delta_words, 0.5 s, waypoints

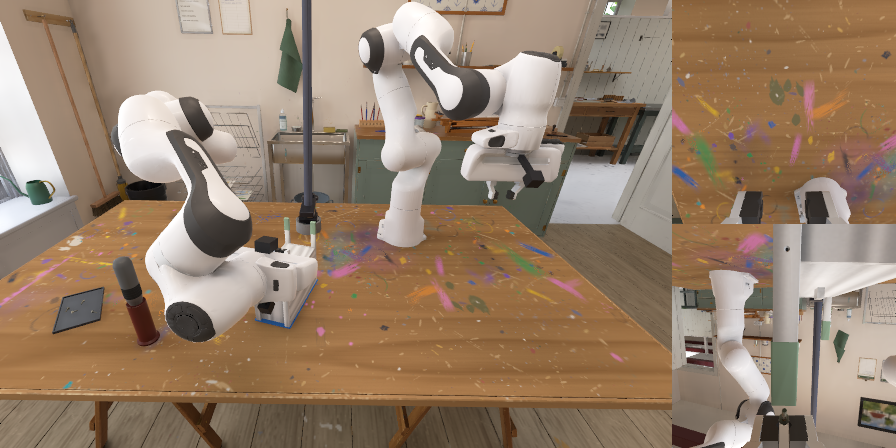R -116 370 581, 28 20 94, -96 2 28, 6. L 387 261 675, 0 100 -1, -100 0 1, 27. Camera 591, 1 45 89, 100 -1 0

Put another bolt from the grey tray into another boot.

R down 4 tipaway 1 tipright 1 close 6 L right 0
